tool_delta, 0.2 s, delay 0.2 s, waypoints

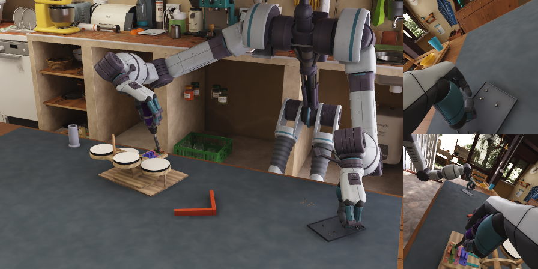R -183 589 1624, 25 97 -1, 72 -19 -67, 25, tips 21 35 153, 33 78 154, 9 82 154. L 427 758 1198, -3 100 -3, -4 3 100, 0, tips 24 -45 133, 27 -72 135, 8 -54 93. Base. Camera 1547, 0 37 93, 100 0 0

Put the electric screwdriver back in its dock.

R499501499500499499486t500522493i499492498m500487495 L500500499t500500500i500501500m500499500 B501500500
